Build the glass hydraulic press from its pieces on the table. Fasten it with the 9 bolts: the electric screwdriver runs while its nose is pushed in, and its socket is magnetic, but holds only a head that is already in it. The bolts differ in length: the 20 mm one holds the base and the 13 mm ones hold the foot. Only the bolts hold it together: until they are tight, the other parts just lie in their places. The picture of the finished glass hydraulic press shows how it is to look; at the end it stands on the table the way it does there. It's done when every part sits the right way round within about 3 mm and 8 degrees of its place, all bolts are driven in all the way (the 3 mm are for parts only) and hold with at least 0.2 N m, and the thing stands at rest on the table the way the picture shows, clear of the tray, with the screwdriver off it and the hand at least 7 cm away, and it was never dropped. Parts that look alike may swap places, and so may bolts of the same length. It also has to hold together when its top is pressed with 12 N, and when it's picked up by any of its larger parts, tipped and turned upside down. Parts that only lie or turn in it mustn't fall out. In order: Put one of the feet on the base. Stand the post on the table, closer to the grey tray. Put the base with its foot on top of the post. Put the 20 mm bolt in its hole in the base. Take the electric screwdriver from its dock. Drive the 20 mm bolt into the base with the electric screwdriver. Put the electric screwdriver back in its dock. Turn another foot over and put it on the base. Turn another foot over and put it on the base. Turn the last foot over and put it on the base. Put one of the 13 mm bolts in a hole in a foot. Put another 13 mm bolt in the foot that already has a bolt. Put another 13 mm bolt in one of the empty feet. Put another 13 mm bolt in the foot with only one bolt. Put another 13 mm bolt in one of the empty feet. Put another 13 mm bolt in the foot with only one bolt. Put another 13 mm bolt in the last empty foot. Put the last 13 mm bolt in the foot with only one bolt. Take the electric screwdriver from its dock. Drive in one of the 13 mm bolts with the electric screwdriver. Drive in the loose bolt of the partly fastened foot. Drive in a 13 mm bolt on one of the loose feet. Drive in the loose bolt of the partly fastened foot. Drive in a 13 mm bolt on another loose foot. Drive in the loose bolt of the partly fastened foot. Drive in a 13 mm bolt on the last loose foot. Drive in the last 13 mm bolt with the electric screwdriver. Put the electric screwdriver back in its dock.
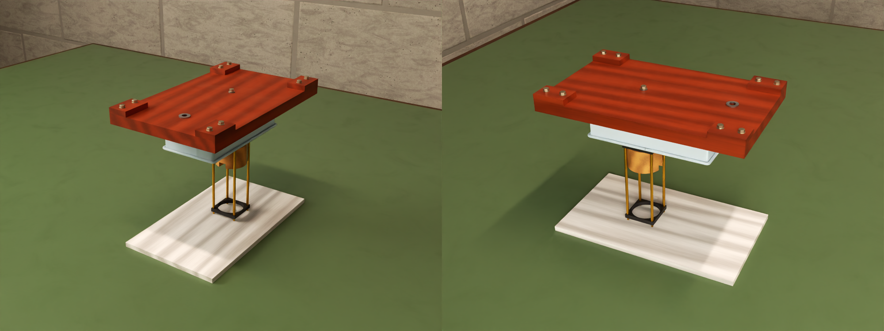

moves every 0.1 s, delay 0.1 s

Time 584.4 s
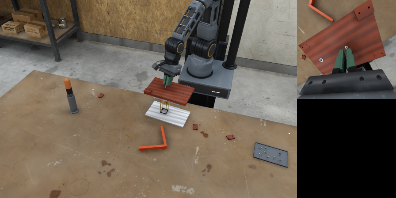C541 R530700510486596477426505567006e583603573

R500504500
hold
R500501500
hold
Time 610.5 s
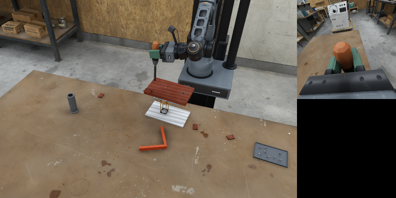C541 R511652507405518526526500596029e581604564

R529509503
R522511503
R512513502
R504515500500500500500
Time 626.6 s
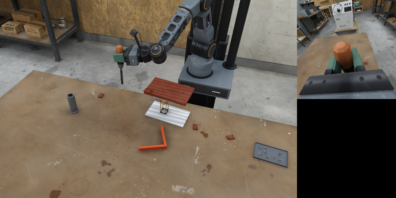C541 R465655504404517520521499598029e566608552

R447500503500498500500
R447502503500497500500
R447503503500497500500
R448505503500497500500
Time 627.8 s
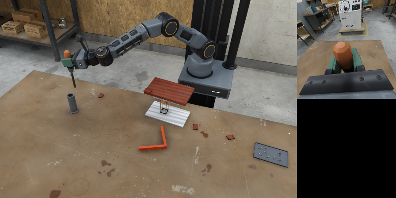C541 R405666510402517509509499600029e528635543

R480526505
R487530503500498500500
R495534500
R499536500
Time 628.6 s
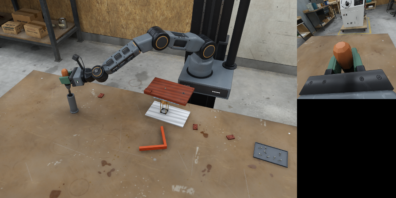C541 R397694512402517506506500600029e518653542

R500523501
R500514501
R501506501
hold
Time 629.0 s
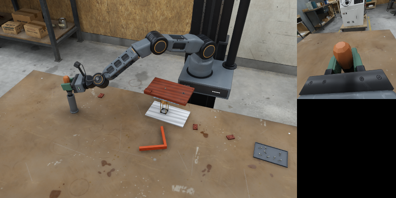C541 R397703512402517506506500600029e516659541

hold
hold
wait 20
R500501499
R500504499
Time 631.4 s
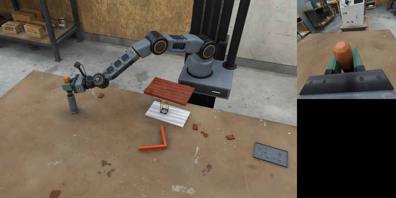C541 R397703512402517506506500600029e516659541

R500507499
R500507500
R500505500
R500503500
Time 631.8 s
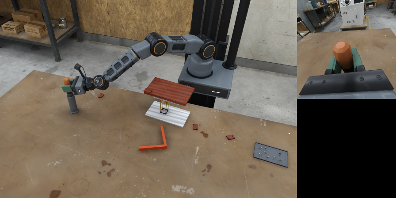C541 R397706511402518506506500600029e516661541

R500502500500500500523
hold
hold
hold
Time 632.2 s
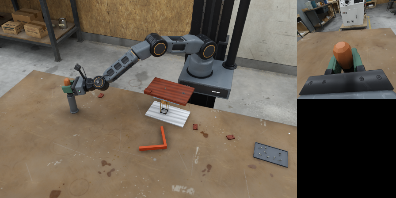C541 R397707511402518506506500600034e515661541

hold
hold
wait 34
R501500500
R505499499
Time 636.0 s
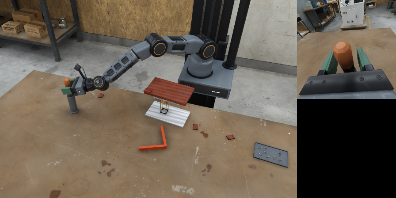C541 R397707511402518506506500600052e515661541

R511497499
R519496499
R525496499
R529495498
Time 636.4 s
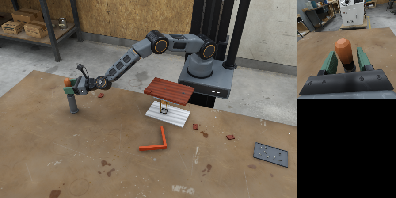C541 R402706511402517506506500600052e517656541

R531495497
R533496495502501498500
R534499491504501496483
R535501487506501494500
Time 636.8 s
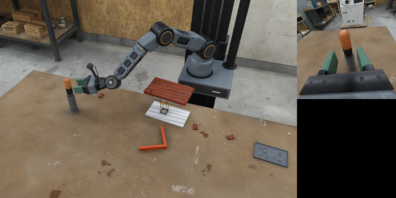C541 R415704510402518506506499600052e523645540

R535504484507500493500
R536505482509500492500
R537507481510501490500
R537508479511501489500
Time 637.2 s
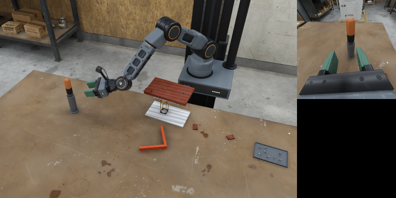C541 R430705504404527509506488599046e531637536

R538509477511501489500
R538509477511500488500
R538510477512500487500
R539510477512500487500
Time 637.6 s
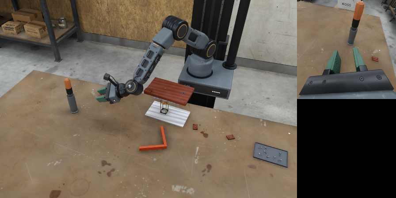C541 R446709494409540515503472596035e538634531

R539511476512500487500
R539510477512499487500
R539511478512499486500
R539510479511499486500
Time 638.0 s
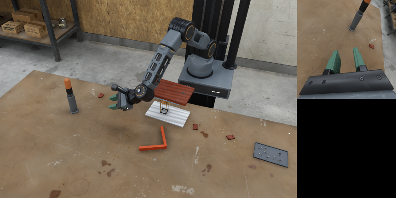C541 R462713485418553522496455589035e545634525

R539510479511499485500
R538509481511498485500
R539509482512498485500
R539508483511497485500
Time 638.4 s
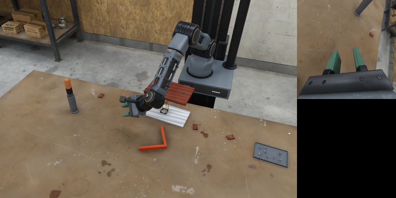C541 R479717476430565531483444581035e550636519

R539509484511497484500
R539508486511497484500
R539508488510497484500
R539507490510497484500
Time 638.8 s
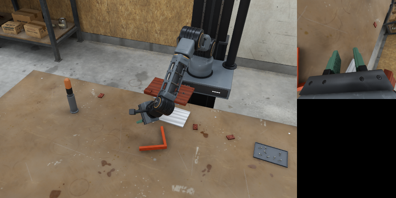C541 R496721469444573539466437569035e555639514

R538507492510496484500
R538507494509496484500
R539506496509496484500
R539506499509495484500
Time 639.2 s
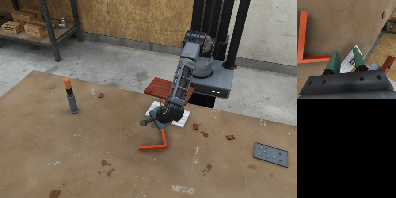C541 R513724466460578547447438558035e559642510

R538507501508495483500
R537507505508495483500
R536506507508494483500
R536505508507494484500
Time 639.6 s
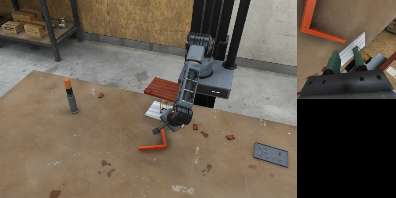C541 R529726466475580555429447546035e563643508

R535505508507494484500
R533506510507494483500
R533507511507494483500
R531506512507495484500
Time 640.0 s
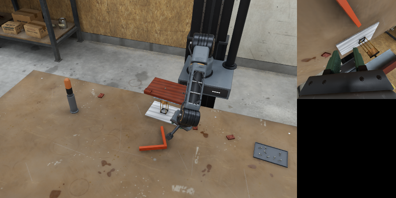C541 R544729469489578561414462533035e567643507

R530506512506495484500
R527507512506494484500
R525507512505495486500
R523508511505495487500
